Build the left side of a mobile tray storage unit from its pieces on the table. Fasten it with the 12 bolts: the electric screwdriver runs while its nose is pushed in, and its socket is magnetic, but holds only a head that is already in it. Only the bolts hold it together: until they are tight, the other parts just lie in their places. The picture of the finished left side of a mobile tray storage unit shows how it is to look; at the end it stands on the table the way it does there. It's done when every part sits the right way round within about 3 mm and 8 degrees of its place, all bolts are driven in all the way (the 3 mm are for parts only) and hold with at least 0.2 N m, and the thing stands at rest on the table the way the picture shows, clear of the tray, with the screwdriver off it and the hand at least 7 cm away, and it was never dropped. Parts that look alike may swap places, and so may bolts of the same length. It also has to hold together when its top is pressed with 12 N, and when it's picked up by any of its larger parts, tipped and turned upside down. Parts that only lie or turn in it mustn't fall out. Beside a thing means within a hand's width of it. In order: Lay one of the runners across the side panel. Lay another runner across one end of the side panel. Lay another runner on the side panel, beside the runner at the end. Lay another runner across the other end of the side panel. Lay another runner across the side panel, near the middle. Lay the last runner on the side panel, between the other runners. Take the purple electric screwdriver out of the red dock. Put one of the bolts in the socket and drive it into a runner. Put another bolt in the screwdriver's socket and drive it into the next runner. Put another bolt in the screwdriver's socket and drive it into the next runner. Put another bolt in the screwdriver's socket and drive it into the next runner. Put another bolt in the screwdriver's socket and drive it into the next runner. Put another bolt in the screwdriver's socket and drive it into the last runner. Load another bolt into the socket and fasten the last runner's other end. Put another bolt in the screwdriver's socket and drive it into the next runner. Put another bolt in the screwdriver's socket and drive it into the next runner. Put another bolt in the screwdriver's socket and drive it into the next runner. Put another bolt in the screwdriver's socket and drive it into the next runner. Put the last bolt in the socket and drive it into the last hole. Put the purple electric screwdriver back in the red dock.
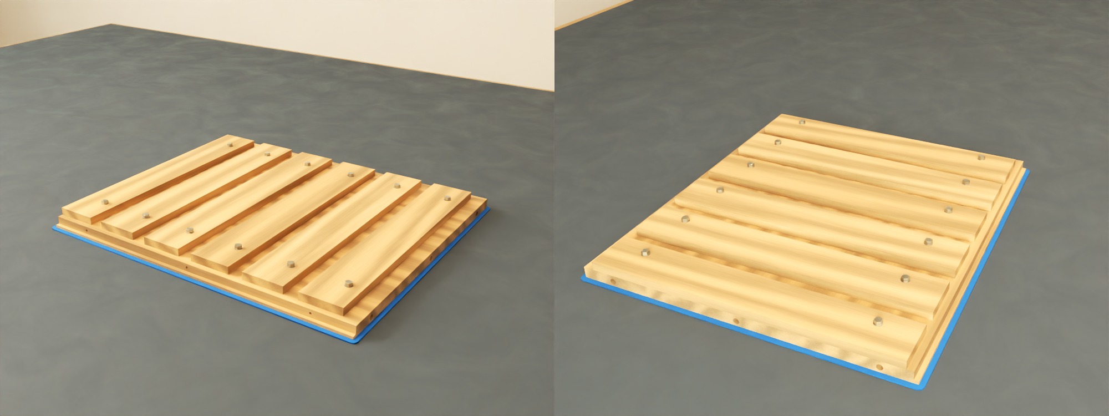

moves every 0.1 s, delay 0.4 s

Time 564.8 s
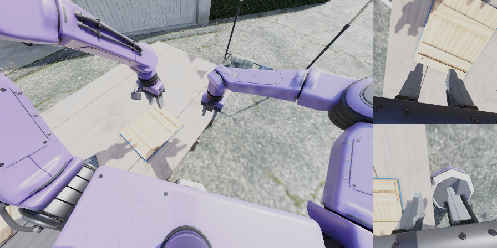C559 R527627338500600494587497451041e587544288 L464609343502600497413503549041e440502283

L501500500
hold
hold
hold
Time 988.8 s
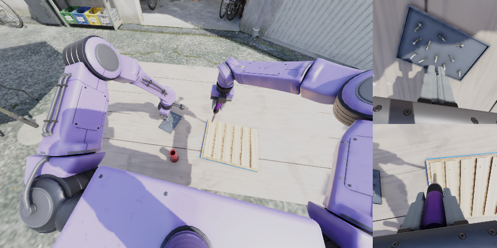C559 R538626351502600500599498485031e583539287 L466664359486599505474502403004e444542320

hold
hold
hold
hold
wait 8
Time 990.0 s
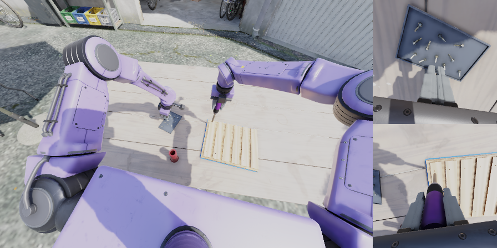C559 R538626351502600500599498485031e583539287 L466664359486599505474502403004e444542320

hold
hold
hold
hold
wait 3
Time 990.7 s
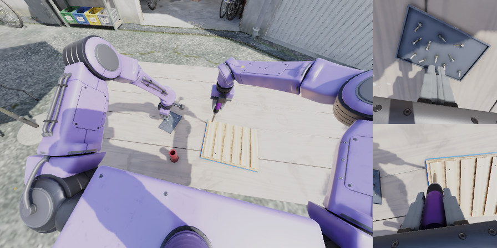C559 R538626351502600500599498485031e583539287 L466664359486599505474502403004e444542320

hold
hold
hold
hold
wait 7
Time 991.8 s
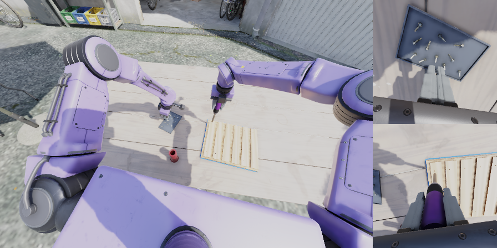C559 R538626351502600500599498485031e583539287 L466664359486599505474502403004e444542320

hold
hold
hold
hold
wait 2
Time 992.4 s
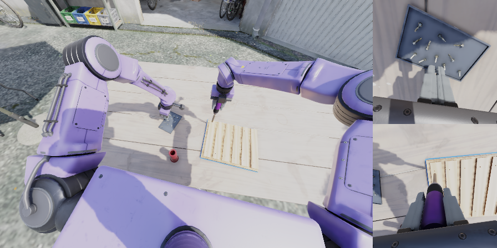C559 R538626351502600500599498485031e583539287 L466664359486599505474502403004e444542320

hold
hold
hold
hold
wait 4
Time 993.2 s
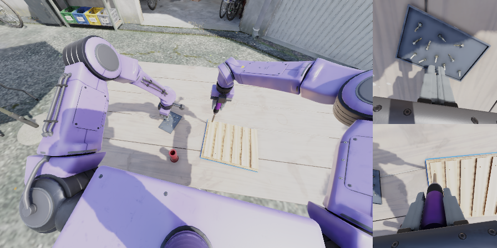C559 R538626351502600500599498485031e583539287 L466664359486599505474502403004e444542320

hold
hold
hold
hold
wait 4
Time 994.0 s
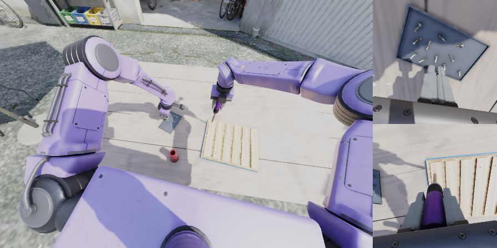C559 R538626351502600500599498485031e583539287 L466664359486599505474502403004e444542320

hold
hold
hold
hold
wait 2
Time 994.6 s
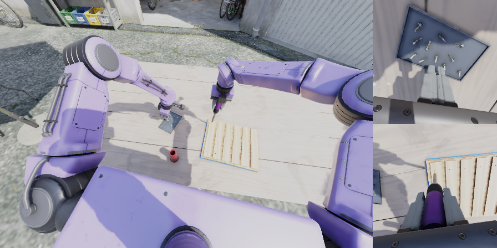C559 R538626351502600500599498485031e583539287 L466664359486599505474502403004e444542320

hold
hold
hold
hold
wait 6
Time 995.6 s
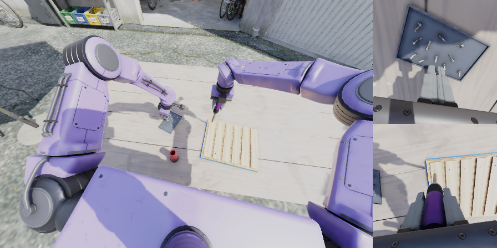C559 R538626351502600500599498485031e583539287 L466664359486599505474502403004e444542320

hold
hold
hold
hold
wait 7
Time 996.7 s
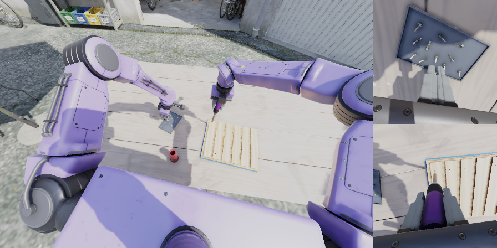C559 R538626351502600500599498485031e583539287 L466664359486599505474502403004e444542320

hold
hold
hold
hold
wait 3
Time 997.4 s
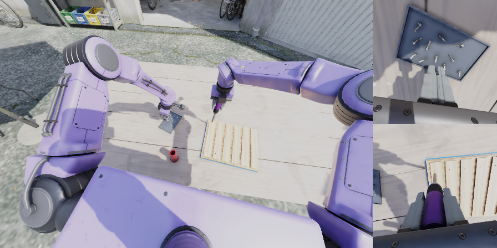C559 R538626351502600500599498485031e583539287 L466664359486599505474502403004e444542320

hold
hold
hold
hold
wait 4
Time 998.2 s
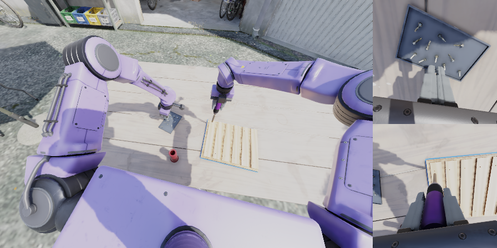C559 R538626351502600500599498485031e583539287 L466664359486599505474502403004e444542320

hold
hold
hold
hold
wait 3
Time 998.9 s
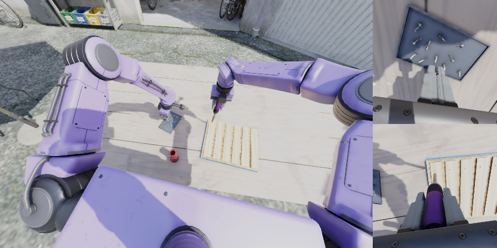C559 R538626351502600500599498485031e583539287 L466664359486599505474502403004e444542320

hold
hold
hold
hold
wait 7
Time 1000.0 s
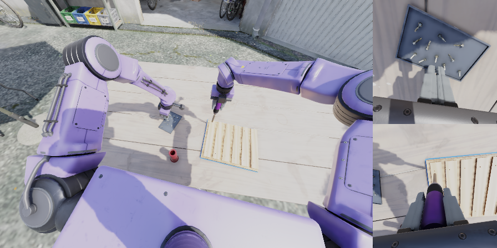C559 R538626351502600500599498485031e583539287 L466664359486599505474502403004e444542320

hold
hold
hold
hold
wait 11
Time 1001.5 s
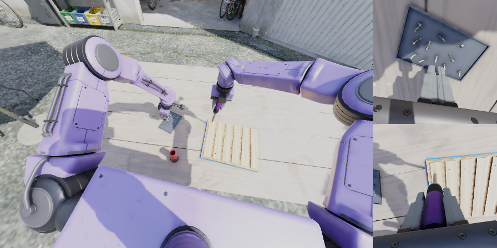C559 R538626351502600500599498485031e583539287 L466664359486599505474502403004e444542320

hold
hold
hold
hold
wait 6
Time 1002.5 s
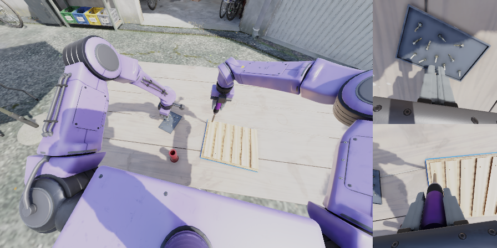C559 R538626351502600500599498485031e583539287 L466664359486599505474502403004e444542320

hold
hold
hold
hold
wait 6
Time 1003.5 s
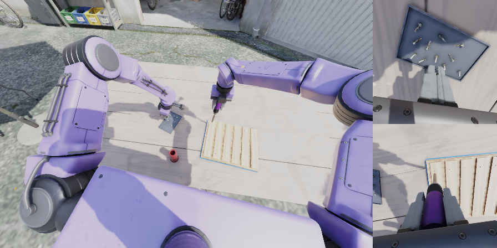C559 R538626351502600500599498485031e583539287 L466664359486599505474502403004e444542320

hold
hold
hold
hold
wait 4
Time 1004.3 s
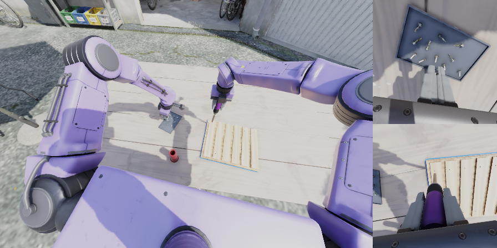C559 R538626351502600500599498485031e583539287 L466664359486599505474502403004e444542320

hold
hold
hold
hold
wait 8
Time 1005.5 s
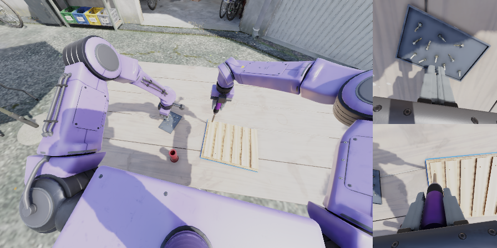C559 R538626351502600500599498485031e583539287 L466664359486599505474502403004e444542320

hold
hold
hold
hold
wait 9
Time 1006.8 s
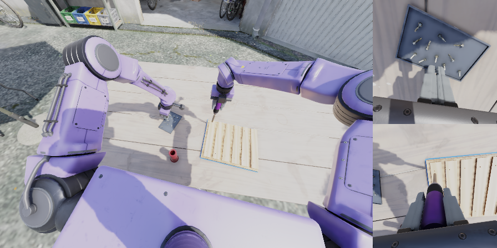C559 R538626351502600500599498485031e583539287 L466664359486599505474502403004e444542320

hold
hold
hold
hold
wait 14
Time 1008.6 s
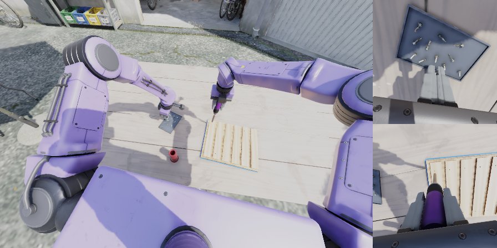C559 R538626351502600500599498485031e583539287 L466664359486599505474502403004e444542320

hold
hold
hold
hold
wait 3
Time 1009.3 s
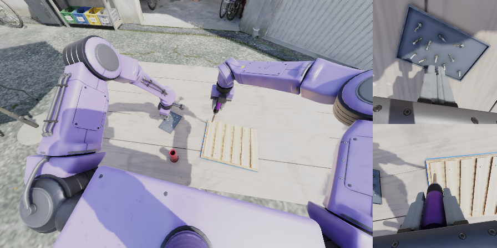C559 R538626351502600500599498485031e583539287 L466664359486599505474502403004e444542320

hold
hold
hold
hold
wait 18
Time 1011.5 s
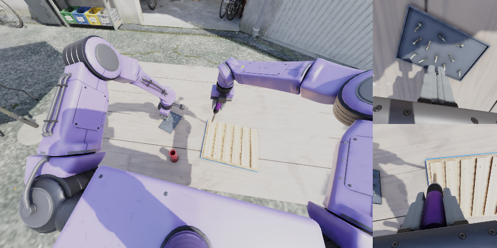C559 R538626351502600500599498485031e583539287 L466664359486599505474502403004e444542320

hold
hold
hold
hold
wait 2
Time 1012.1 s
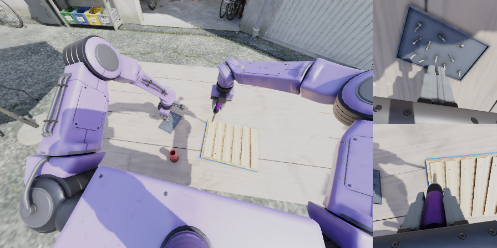C559 R538626351502600500599498485031e583539287 L466664359486599505474502403004e444542320

hold
hold
hold
hold
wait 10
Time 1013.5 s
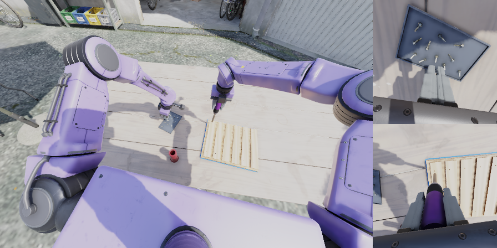C559 R538626351502600500599498485031e583539287 L466664359486599505474502403004e444542320

hold
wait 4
R500500500 L499501500
R500501500 L499504500500500498500
R500504501 L499508501499500496505
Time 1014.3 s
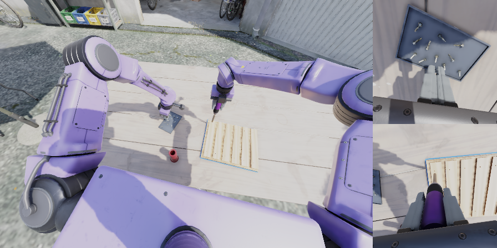C559 R538626351502600500599498485031e583539287 L466664359486599505474502403004e444542320

R500508502 L500515501498501493500
R500510502 L500518501498501491500
R500510502 L500517500
R500508501 L500512500499500496500
R500506500 L501508500
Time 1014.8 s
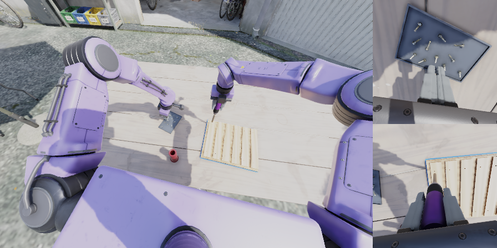C559 R538627351502600500599498485031e583540288 L466666360488599505474502404008e441544321

R501504499 L500506499
R500503500 L500504499
R500503500
R499502500
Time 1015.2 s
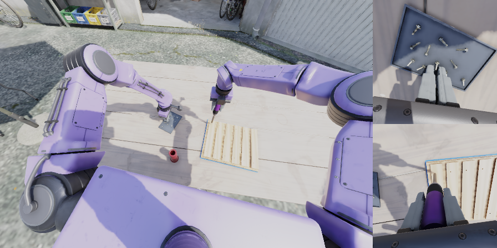C560 R538631352502600500599498485031e583542289 L466671360496600503473502404007e439548322

hold
hold
R500500500
hold
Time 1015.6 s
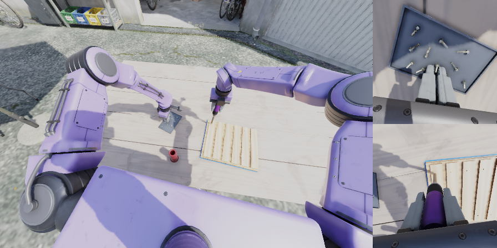C559 R538632352502600500599498485031e582543289 L466672360496600503473502404007e438549323

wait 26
L500502500500500500493
R500500500
R500501500
R500503500
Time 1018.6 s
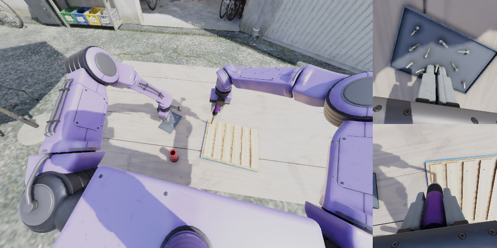C559 R538633352502600500599498485031e582543289 L466672360496600503473502404007e438549323

R500504500
R499505500
R500506500 L500498499
R500506501 L501489499499501499500
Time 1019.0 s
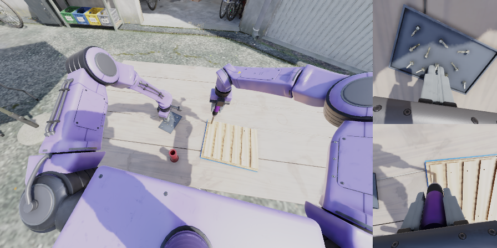C559 R538633352502600500599498485031e582543289 L466672360496600503473502404002e438549323

L509483496498502493500
R500504500 L525481491494504482500e458502496
Re499499500 L540486484490506471500
L551489481487508462500
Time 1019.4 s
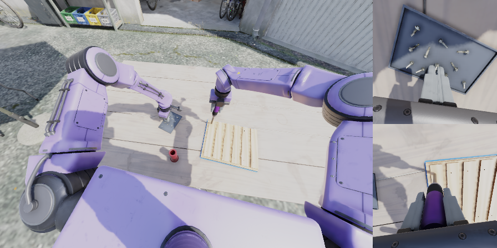C559 R538634352503600500599497485031e582543290 L466671360496600503473502404002e438548323

L555490481485508458500
L556489481484508457500
R500504500500500501500 L555488480482508457500
L554486479481509457500
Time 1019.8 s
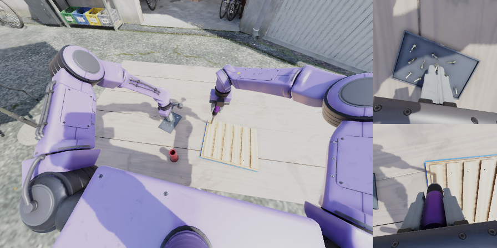C559 R538634352502600501599498485031e582543290 L477666356522597493468501405002e423552322

L553485479480508457500
R500505500 L552484479480508458500e517566494
L548485480480507461500
L542486482481507466500
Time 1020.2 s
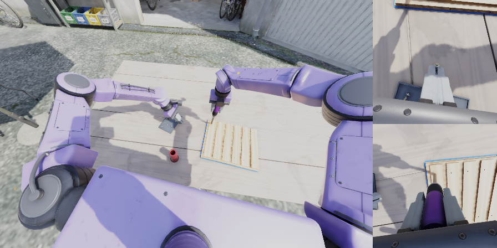C559 R538634352503600500599498485031e582543290 L495662349562573472458500409002e413572320

L533489486484505473500
L524492489488504480500
L515495493493502488500
hold
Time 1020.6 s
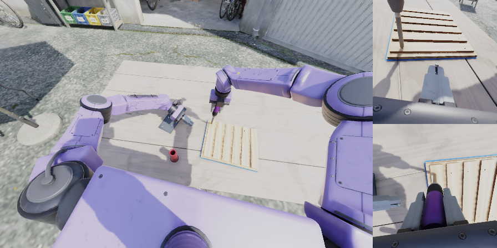C559 R538634352503600500599497485031e582543290 L511657342582532453450500413002e420592318

R500505500 L503499499499500498500
hold
hold
hold
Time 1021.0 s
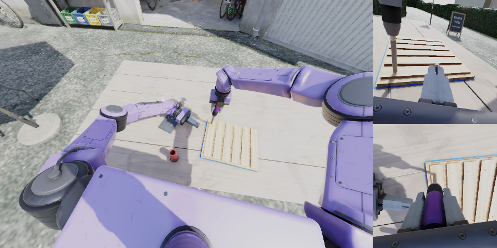C559 R538634352502600500599498485031e582543290 L517655339584512447447500415002e428600317

hold
hold
hold
hold
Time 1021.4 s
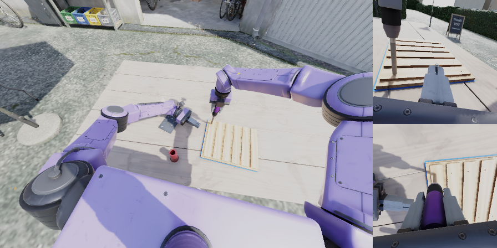C559 R538634352502600500599498485031e582543290 L517655339584511448447500415002e428600317

hold
R500505500
hold
hold
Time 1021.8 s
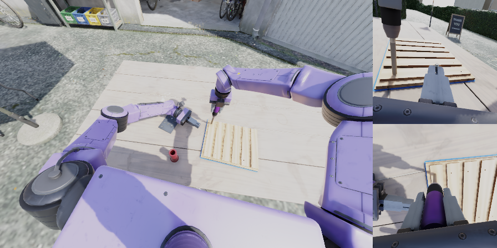C559 R538634352502600500599498485031e582543290 L517655339584511447447500415002e428600317

hold
hold
hold
hold
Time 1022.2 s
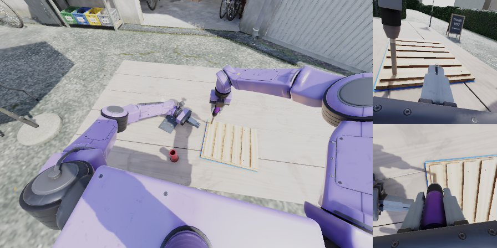C559 R538634352502600500599498485031e582543290 L517655339584511447447500415002e428600317

R500505500
hold
hold
hold
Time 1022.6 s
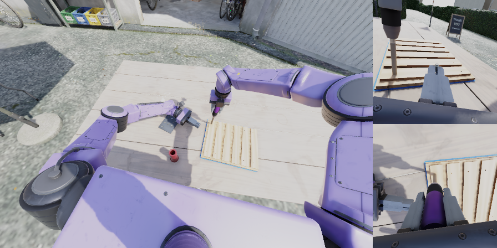C559 R538635352502600500599498485031e582543290 L517655339584511447447500415002e428600317

hold
hold
hold
hold
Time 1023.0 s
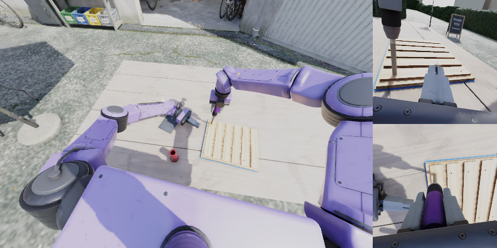C559 R538635352502600500599498485031e582544290 L517655339584511447447500415002e428600317

hold
hold
hold
hold
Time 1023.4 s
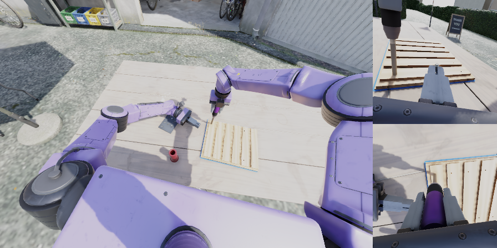C559 R538635352502600500599498485031e582544290 L517655339584511447447500415002e428600317

hold
hold
hold
hold
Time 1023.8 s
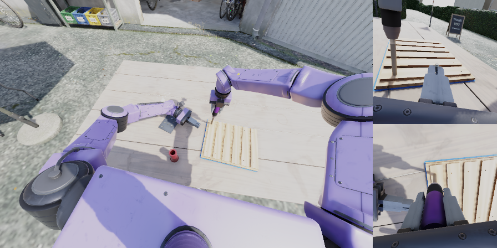C559 R538635352502600500599498485031e582544290 L517655339584511447447500415002e428600317

hold
hold
hold
hold
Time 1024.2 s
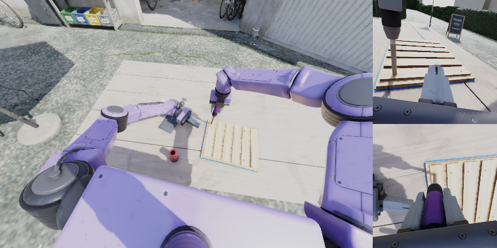C559 R538635352502600500599498486031e582544290 L517655339584511447447500415002e428600317

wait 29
R499503500
R499501500
R499498500
R500494500
R498483499
R494467497
